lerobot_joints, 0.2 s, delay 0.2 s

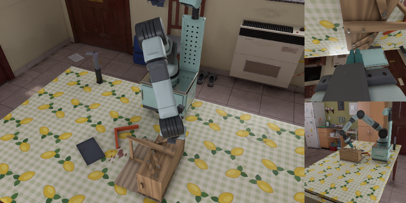R joints -10 47 22 94 -7 76 22, 353 163 973, -56 -14 -82, 21 -98 2, 6. Camera 1009 379 1735, -69 -33 -64, -42 91 -2
{"j1.pos": -10.1, "j2.pos": 46.8, "j3.pos": 22.1, "j4.pos": 93.8, "j5.pos": -6.7, "j6.pos": 76.0, "j7.pos": 22.1, "grip.pos": 7}

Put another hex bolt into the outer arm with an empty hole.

{"j1.pos": -14.4, "j2.pos": 48.3, "j3.pos": 24.5, "j4.pos": 97.1, "j5.pos": -11.9, "j6.pos": 77.7, "j7.pos": 17.9, "grip.pos": 0}
